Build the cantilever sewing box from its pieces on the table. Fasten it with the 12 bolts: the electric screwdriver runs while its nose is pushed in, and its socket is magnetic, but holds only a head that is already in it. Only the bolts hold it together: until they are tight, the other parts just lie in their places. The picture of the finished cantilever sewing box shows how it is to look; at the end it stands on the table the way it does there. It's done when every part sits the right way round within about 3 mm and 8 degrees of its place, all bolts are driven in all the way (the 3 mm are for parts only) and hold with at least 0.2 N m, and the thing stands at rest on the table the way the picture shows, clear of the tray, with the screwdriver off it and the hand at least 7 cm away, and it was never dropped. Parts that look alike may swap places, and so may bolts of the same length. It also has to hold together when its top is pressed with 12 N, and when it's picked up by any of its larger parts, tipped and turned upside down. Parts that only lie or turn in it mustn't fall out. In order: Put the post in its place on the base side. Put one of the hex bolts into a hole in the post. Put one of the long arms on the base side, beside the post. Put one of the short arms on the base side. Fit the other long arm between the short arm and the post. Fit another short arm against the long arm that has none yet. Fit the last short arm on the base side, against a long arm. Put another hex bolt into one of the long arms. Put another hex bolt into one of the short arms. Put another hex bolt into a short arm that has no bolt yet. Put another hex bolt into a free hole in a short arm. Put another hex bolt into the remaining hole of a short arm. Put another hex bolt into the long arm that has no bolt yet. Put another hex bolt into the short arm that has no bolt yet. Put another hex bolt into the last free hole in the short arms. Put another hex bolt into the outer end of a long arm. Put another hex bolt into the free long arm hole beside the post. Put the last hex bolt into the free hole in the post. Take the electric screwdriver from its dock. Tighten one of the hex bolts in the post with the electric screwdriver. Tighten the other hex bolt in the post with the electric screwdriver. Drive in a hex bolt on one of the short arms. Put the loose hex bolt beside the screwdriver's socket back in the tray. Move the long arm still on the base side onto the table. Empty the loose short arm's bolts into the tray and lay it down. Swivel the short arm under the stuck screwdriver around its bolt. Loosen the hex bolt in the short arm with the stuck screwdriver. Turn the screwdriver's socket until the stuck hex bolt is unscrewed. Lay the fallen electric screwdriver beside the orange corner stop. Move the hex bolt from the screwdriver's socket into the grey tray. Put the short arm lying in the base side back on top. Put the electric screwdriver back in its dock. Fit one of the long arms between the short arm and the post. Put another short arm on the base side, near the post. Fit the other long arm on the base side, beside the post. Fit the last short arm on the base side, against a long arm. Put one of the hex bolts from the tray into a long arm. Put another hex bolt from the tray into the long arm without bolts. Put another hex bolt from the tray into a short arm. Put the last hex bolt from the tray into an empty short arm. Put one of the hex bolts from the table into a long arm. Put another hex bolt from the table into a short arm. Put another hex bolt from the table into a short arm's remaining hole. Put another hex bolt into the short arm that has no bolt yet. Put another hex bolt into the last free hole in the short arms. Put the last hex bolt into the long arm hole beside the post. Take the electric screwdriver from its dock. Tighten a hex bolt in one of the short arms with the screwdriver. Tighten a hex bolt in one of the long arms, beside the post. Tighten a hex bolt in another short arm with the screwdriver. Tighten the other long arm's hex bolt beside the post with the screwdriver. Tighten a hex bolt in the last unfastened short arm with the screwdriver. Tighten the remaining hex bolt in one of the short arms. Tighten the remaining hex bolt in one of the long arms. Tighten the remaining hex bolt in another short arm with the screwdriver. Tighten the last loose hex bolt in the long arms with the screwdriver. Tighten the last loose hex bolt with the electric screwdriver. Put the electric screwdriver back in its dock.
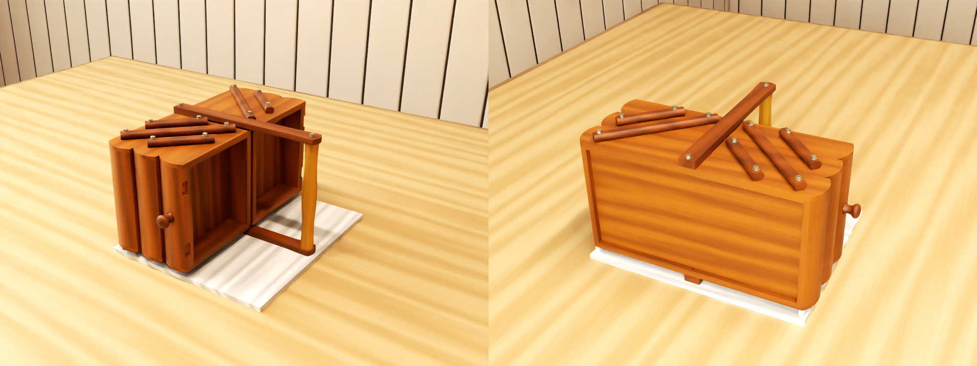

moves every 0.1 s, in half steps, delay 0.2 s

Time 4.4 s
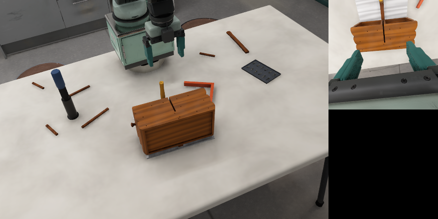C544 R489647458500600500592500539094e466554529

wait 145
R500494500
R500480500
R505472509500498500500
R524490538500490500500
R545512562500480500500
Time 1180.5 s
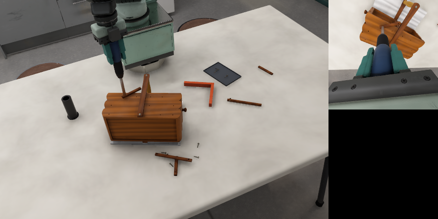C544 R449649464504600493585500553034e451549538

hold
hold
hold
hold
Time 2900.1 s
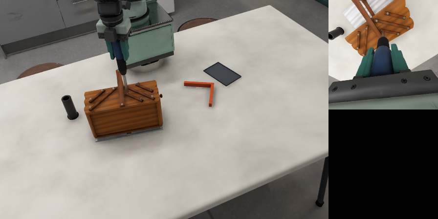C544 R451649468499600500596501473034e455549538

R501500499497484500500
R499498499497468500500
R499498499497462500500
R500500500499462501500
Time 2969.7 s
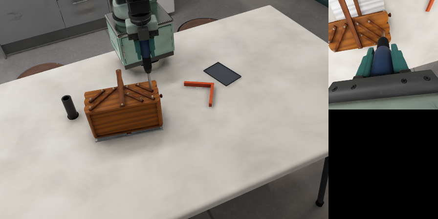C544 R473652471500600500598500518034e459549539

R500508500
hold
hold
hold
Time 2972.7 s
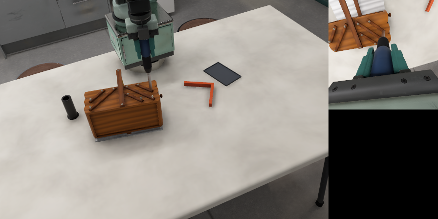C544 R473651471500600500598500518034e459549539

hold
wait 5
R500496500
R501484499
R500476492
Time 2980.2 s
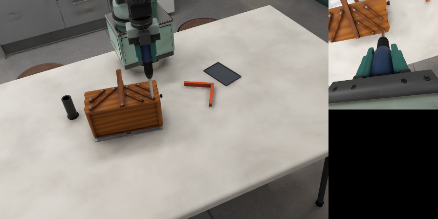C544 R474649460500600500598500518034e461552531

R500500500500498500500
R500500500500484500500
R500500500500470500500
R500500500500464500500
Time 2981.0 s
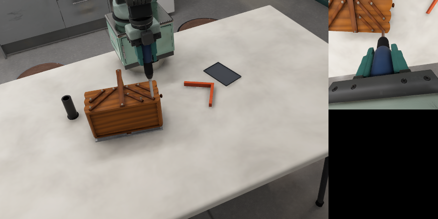C544 R474649460500600500589500546034e459552531

R500500500500524500500
R500502500500536500500
R500502500500538500500
R499502501500538500500
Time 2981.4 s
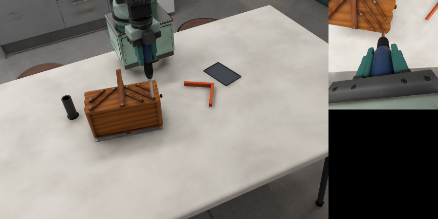C544 R474649460500600500590499544034e460552531

R499502501500536500500
R500502500500522500500
hold
hold
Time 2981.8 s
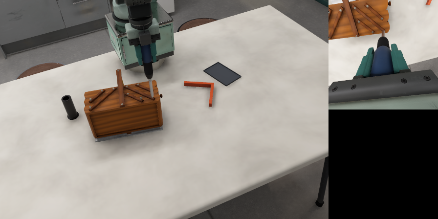C544 R474649460501600500598499518034e461552531

R500498500
hold
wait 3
R501498501499500501500
R501496504
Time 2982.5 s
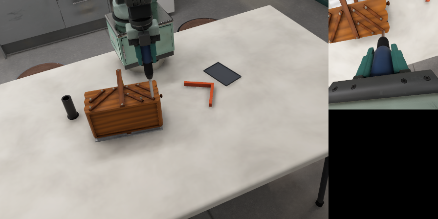C544 R474650461501600500598499518034e461552531

hold
hold
R500500500500500500500
R500502500
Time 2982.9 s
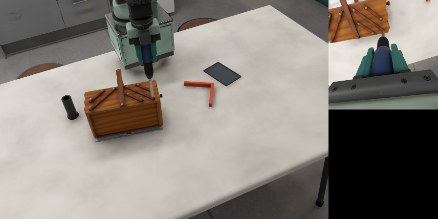C544 R474649461500600499598500518034e461552532

R500504500
R500508500
R500510500
hold
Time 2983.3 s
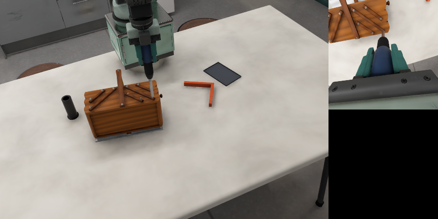C544 R474650461500600499598500518034e461552532

R500508500
hold
hold
hold
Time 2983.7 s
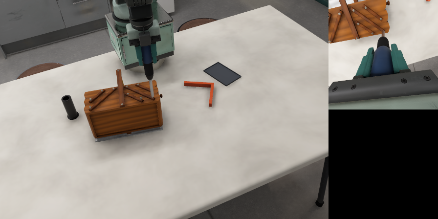C544 R474651461500600499598500518034e461552531

hold
hold
hold
R501508501
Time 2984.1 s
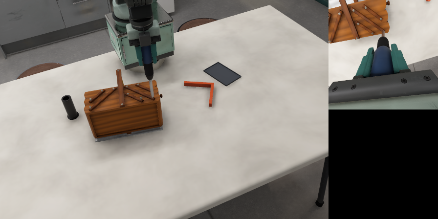C544 R474651461500600499598500518034e461552531

hold
hold
hold
hold
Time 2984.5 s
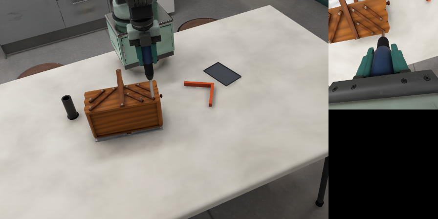C544 R475651461500600499598500518034e461552531

hold
R500508500
hold
hold
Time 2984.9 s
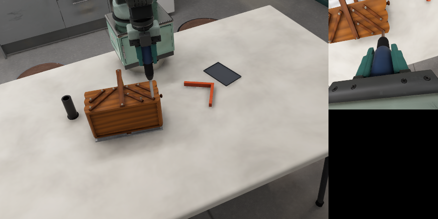C544 R475651461500600499598500518034e461552531

hold
hold
hold
hold
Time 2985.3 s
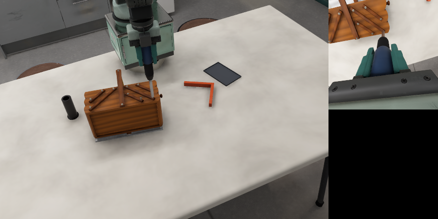C544 R475651461500600499598500518034e461552531

R500508500
hold
hold
hold
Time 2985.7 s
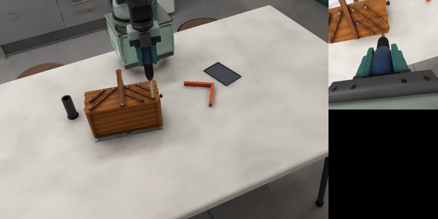C544 R475651461500600500598500518034e461552531

hold
hold
hold
R501508501
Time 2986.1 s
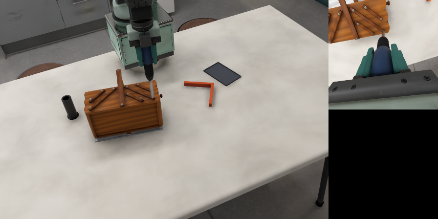C544 R475651461500600500598500518034e461552531

hold
hold
hold
R499508501
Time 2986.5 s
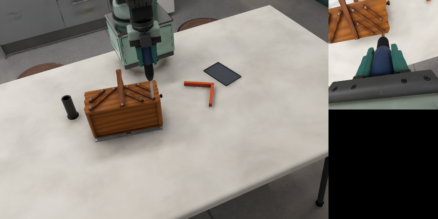C544 R475651461500600499598500518034e461552531

hold
hold
hold
hold
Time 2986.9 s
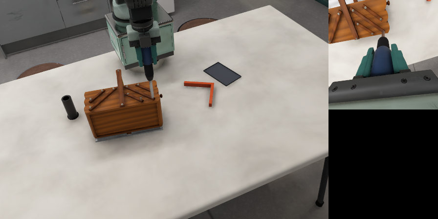C544 R474652461500600499598500518034e461552531

R500508500
hold
hold
hold
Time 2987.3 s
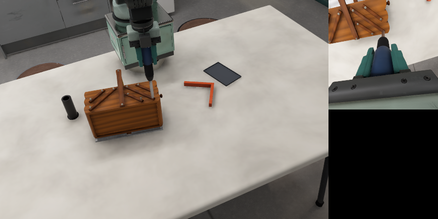C544 R474652461500600500598500518034e461553531

hold
hold
R501508501
hold
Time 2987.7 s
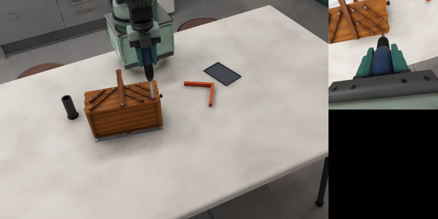C544 R474652461500600500598500518034e461553531

hold
hold
R500508500
hold
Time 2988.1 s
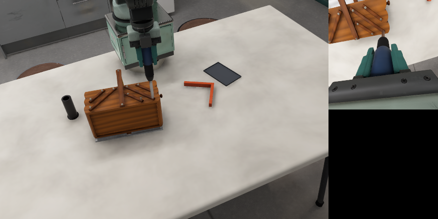C544 R475652461500600499598500518034e461553531

hold
hold
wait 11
R499504501
R499500501
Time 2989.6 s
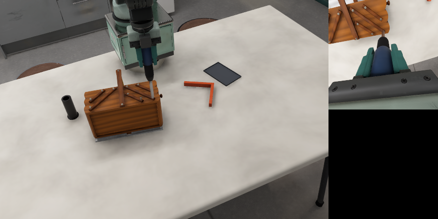C544 R475652461500600500598500518034e461553531

R500498500
R501496501
R501494501
R500490500
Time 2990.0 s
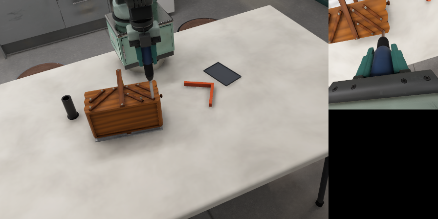C544 R475651461500600499598500518034e461552531

R500488500
hold
hold
hold
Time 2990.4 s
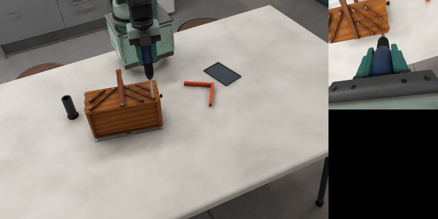C544 R475650461500600499598500518034e461552532

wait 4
R500494500
R499482499
R490478495
R473484489
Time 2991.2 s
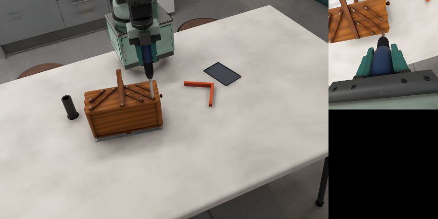C544 R474649461500600499598500518034e461552532

R461494485
R458498484
R465500486
R482506492
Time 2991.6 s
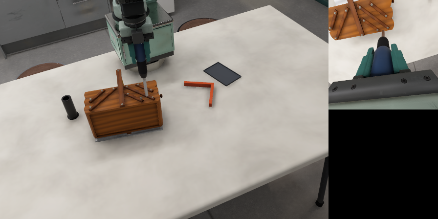C544 R467647458500600499598500517034e458552531

R492508497
hold
hold
hold
